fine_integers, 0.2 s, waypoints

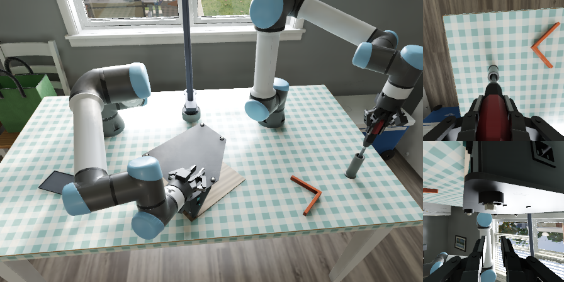R 572 2 960, -83 47 -29, -50 -87 2, 24. L 471 663 1020, -1 0 -100, -6 -100 0, 33. Camera 1165 -8 1638, -74 7 -67, 9 100 1
57231,218,96026,-22347,6093,16586,2441,47060,66308,102006,31400,-882,-106,3301

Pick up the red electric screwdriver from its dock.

56823,-3969,97044,-23144,6271,15772,2941,47122,66398,104843,31403,-883,-132,0
